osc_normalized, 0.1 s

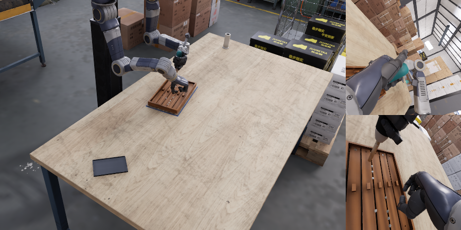R 527 -127 65, 0 0 -100, 48 88 0, 4, tips 18 33 106, 18 61 108, 6 44 75, -10 40 66, -21 39 60. L 426 -65 224, -27 -94 20, -95 29 9, 0, tips 65 -96 78, 21 -43 87, 5 -35 78, -11 -32 71, -30 -51 78. Base. Camera 1277 -1450 1115, -40 68 -62, 83 55 7

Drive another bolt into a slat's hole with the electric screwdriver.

[0.000, 0.000, 0.000, 0.000, 0.000, 0.000, 0.92, 0.000, 0.000, 0.000, 0.000, 0.000, 0.000, 0.000, 0.000, 0.000, 0.000, 0.000, 0.000, 0.000, 0.000, 0.000, -0.002, -0.005, -0.007, -0.013, -0.027, -0.001, 1.00, 0.000, 0.000, 0.000, 0.000, 0.000, 0.000, 0.000, 0.000, 0.000, 0.000, 0.000, 0.000, 0.000, 0.000, 0.000, 0.000, 0.000, 0.000]
